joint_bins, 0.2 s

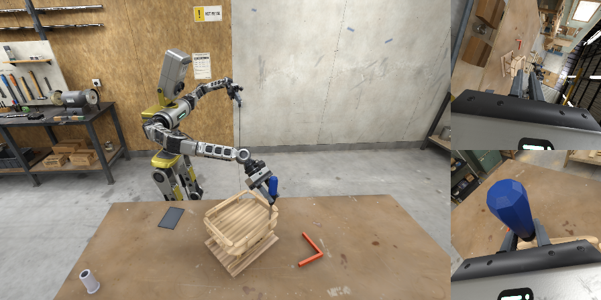R joints 100 39 -115 53 -118 45 -118, 719 -438 330, 70 -38 -61, -48 -88 0, 32. L joints 82 96 -59 120 -49 50 -120, 411 275 490, 59 -69 -42, 27 -32 91, 13. Torso joints 474. Base. Camera 739 -1111 944, -26 82 -51, 96 28 -4

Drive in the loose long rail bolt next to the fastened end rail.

130 129 128 130 129 130 127 51 128 128 128 128 128 128 128 30 128 128 128 128
